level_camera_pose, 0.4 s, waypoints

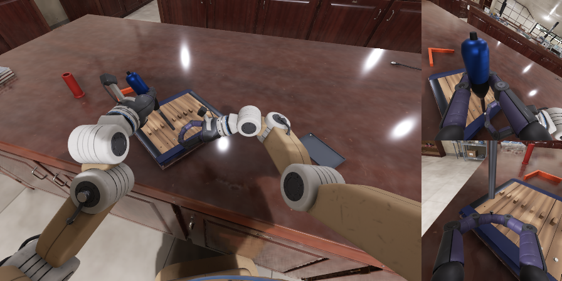R -105 465 406, -91 41 12, 13 0 99, 0, tips 0 -6 129, 0 5 130. L -152 298 421, 13 23 96, 89 -45 -1, 13, tips 0 -9 150, 0 -39 157. Base. Head -8 50. Camera 538, 0 77 64, 100 0 0
R474616352409541512513500599000t500500500i500500500 L462575355513523596589455499013t500500500i500500500 B500500500 E500500

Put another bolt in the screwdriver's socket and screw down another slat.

R474618351409541512513500599000t500502500i500495496 L462575355513523596589455499000t506451458i494564482
